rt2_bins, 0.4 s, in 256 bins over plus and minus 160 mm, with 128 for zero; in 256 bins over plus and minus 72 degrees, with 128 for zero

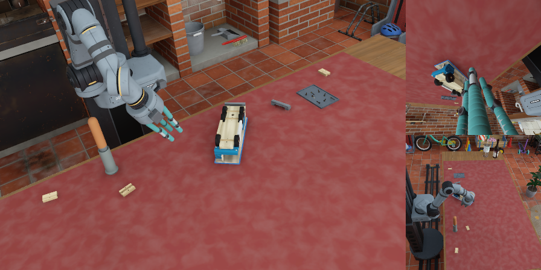R 471 59 139, -11 43 -89, -44 -83 -35, 31. Base. Camera 1421 -242 906, -72 31 -63, 48 87 -13

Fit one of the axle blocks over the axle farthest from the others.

0 131 59 129 147 113 153 183 128 128 128
